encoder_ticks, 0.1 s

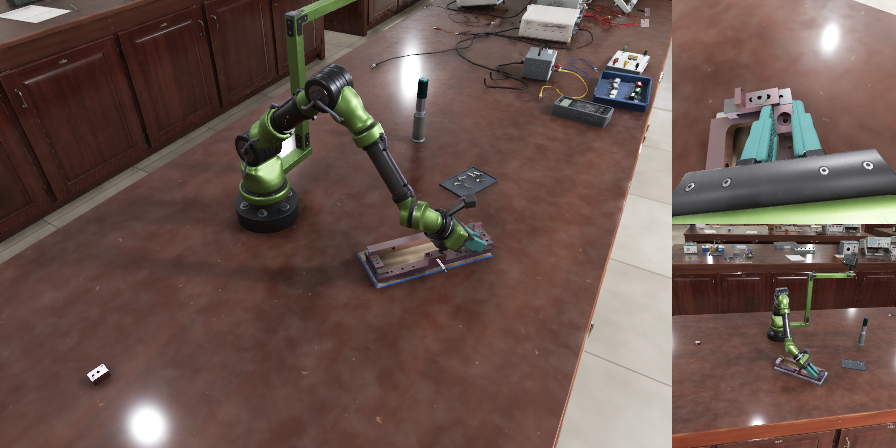R joints 8 44 8 103 81 42 33, 535 120 808, 49 63 -61, 78 -62 0, 21. Camera 727 -774 1572, -42 65 -63, 85 53 -2
2142,2544,2137,3220,2969,2522,2422,21

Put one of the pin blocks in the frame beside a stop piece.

2142,2548,2137,3220,2973,2521,2417,35
